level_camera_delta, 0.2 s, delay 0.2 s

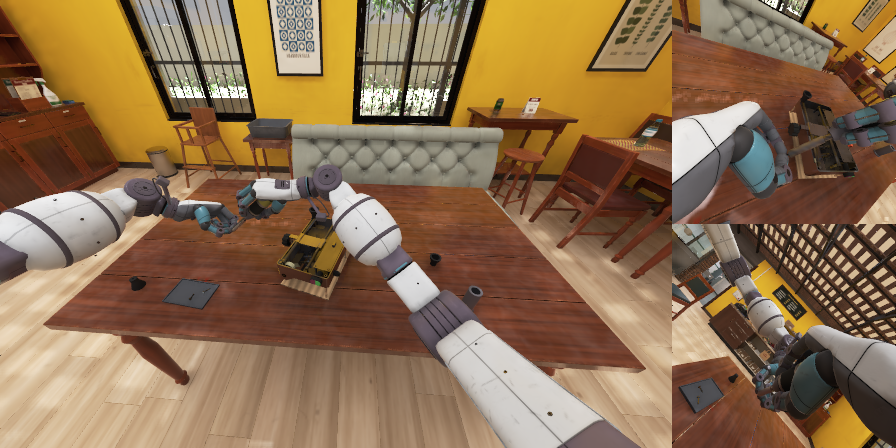R -254 384 551, -70 70 15, -71 -66 -25, 22, tips 21 31 152, 33 75 153, 8 73 154. L -336 470 554, 72 56 -40, -28 -30 -91, 0, tips 25 -49 133, 28 -66 135, 9 -56 79. Base. Head 0 38. Camera 663, 0 62 79, 100 0 0

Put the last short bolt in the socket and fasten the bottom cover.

R501498500494505497485t503521494i498487495m500495498 L501500500t501496498i501503499m500500500 B500500500 E499501
